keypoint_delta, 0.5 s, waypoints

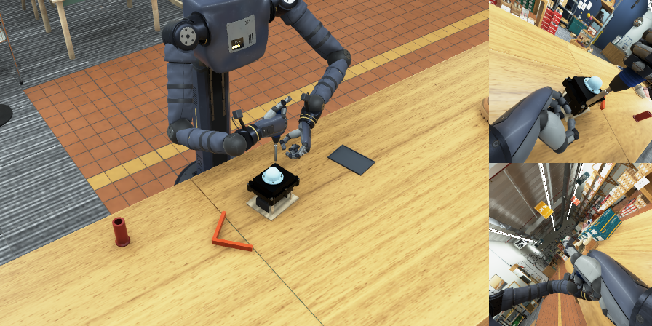R 110 1119 1521, 25 -1 97, 96 -15 -25, 0, tips 68 94 79, 21 36 74, 5 29 64, -11 27 63, -27 39 74. L 128 1310 1499, -84 41 -37, -47 -18 86, 3, tips 18 -34 106, 18 -61 108, 6 -43 74, -10 -40 66, -22 -39 59. Base. Camera 1415, 0 67 74, 100 1 0

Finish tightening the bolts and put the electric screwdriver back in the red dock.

R511503500455501504457502511t495502501i500501495m500503495r500502495l500500496 L500500500502501496498499504t500499500i500501500m500500500r500500500l500499500 B500500500
